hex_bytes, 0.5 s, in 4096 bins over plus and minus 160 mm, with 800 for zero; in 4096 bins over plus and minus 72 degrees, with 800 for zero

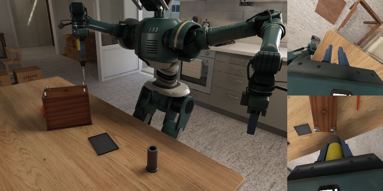R -320 212 1112, 0 100 0, -54 0 84, 37. L 339 346 581, 0 100 1, -45 1 -89, 20. Base. Camera 577, 0 38 93, 100 -1 0

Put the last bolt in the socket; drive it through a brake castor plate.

80D7F7884800800800FDF800800800800800800D1F800800800
